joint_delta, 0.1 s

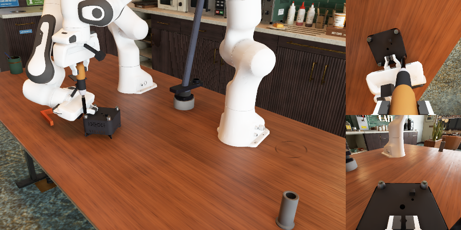R joints 2 38 15 119 58 78 26, 451 -55 854, -59 77 -25, 79 61 0, 5. L joints 22 10 21 116 -3 53 -23, 493 -37 1033, 1 -3 -100, 92 39 0, 34. Camera 975 980 1368, -61 -66 -43, -74 67 1

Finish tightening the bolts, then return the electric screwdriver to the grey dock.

R502504499500499494499502 L499499500503501498498494
